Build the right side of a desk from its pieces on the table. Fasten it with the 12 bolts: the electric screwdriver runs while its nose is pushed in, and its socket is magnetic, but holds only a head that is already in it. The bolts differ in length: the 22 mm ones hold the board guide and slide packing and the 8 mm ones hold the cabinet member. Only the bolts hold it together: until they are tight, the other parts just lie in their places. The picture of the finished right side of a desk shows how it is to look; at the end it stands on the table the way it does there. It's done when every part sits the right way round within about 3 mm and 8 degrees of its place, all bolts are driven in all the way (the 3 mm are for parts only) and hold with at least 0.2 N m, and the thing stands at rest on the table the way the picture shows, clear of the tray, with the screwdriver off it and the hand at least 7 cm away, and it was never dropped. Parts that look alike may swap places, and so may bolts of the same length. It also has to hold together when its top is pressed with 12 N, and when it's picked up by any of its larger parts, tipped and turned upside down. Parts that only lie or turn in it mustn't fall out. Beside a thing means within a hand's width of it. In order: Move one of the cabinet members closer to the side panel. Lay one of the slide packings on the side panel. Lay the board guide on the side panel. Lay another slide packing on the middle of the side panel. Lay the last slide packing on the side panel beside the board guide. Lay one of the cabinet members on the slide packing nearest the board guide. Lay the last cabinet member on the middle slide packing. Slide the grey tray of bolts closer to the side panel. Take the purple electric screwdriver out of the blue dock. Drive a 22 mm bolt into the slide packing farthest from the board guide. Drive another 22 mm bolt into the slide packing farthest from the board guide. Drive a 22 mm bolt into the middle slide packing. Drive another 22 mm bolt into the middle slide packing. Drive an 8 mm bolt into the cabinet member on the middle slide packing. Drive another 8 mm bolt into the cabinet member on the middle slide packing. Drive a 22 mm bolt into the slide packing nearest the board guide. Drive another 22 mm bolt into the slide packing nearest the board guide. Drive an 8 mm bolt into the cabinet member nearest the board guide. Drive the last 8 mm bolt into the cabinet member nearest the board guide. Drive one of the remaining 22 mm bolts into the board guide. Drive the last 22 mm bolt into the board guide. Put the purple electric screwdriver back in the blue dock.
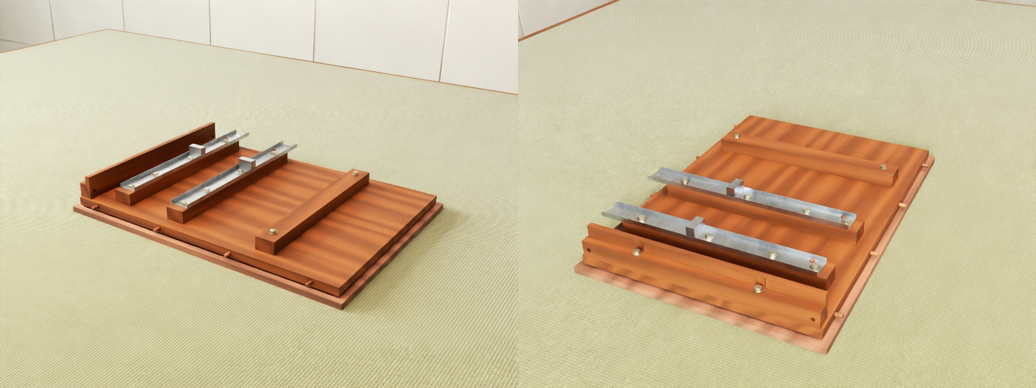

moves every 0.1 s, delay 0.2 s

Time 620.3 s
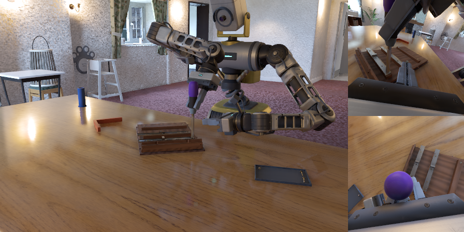C515 R517561506461585465434501575029e485497571 L529576515421516560560500580002e636572515

R500505501
hold
R500506501 L500500500
hold
hold
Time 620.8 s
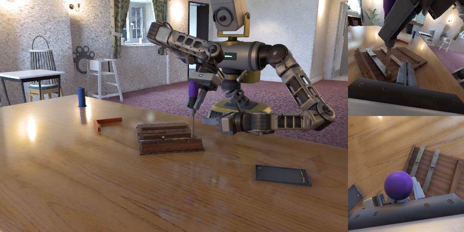C515 R517561506461585464434501575029e485497571 L529576515421516560560500580002e636572515

R500505500
hold
hold
hold
hold
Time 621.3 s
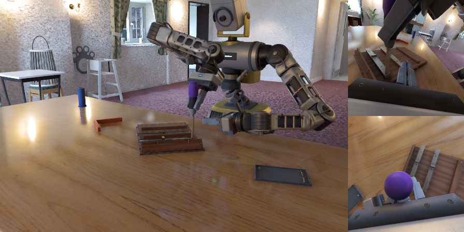C515 R517562506461585465434501575029e485497571 L529576515421516560560500580002e636572515

hold
R500506501
hold
hold
hold
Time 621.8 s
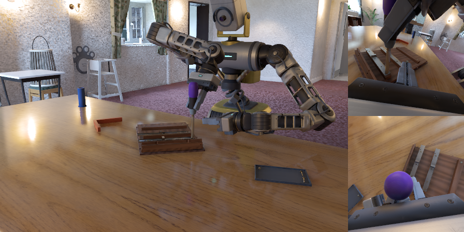C515 R517562506461585465434501575029e485497571 L529576515421516560560500580002e636572515

hold
hold
hold
hold
R500506501
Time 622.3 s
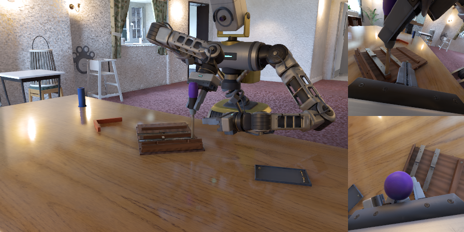C515 R517562506461585465434501575029e485497571 L529576515421516560560500580002e636572515

hold
R501505501
hold
R500505500
hold
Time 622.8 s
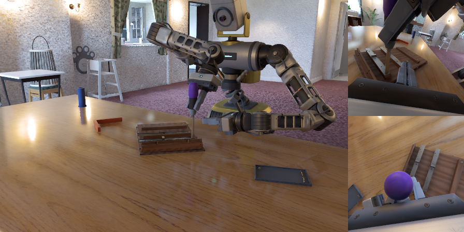C515 R517562506460585464434501575029e485498570 L529576515421516560560500580002e636572515

hold
hold
hold
hold
hold
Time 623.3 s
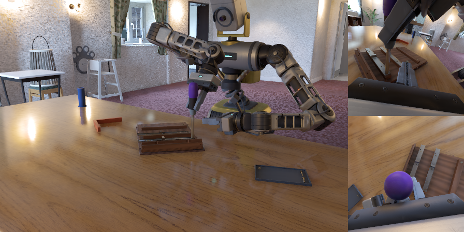C515 R517562506461585465434501575029e485498570 L529576515421516560560500580002e636572515

hold
hold
hold
hold
hold
